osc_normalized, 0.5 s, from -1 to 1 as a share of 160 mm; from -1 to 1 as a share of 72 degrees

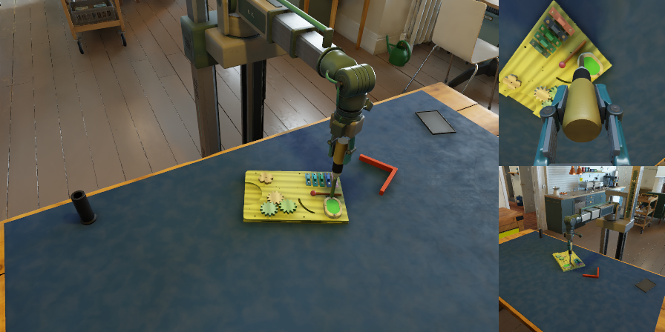R 734 -36 203, 1 0 -100, 94 34 1, 34. Base. Camera 1320 -602 872, -66 33 -67, 45 90 0

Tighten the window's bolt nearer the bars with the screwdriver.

[-0.001, 0.000, -0.011, 0.000, 0.000, 0.000, 0.49, 0.000, 0.000, 0.000]
